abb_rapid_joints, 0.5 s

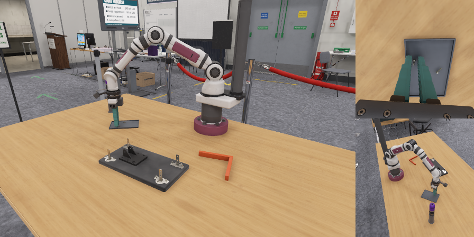R joints 54 53 82 -14 52 164, 284 -385 784, 0 0 -100, -78 -63 0, 11. Camera 907 504 1232, -73 -57 -38, -62 79 0
MoveAbsJ [53.6,53.3,82.0,-13.6,51.6,163.8], vmax, fine, tool0;
g_MoveTo 11.3;

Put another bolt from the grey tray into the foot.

MoveAbsJ [53.5,54.0,81.7,-13.6,51.3,164.4], vmax, fine, tool0;
g_MoveTo 17.3;
